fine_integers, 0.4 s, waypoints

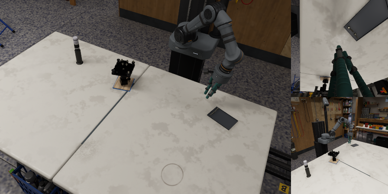R 420 283 87, 5 -22 -97, 39 90 -18, 22. Base. Camera 1534 391 1098, -64 -29 -71, -45 89 4
41975,28342,8655,5984,29720,-3100,2216,0,0,0

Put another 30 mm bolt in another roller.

41814,34052,6334,-1429,31144,-676,2218,6,58,1
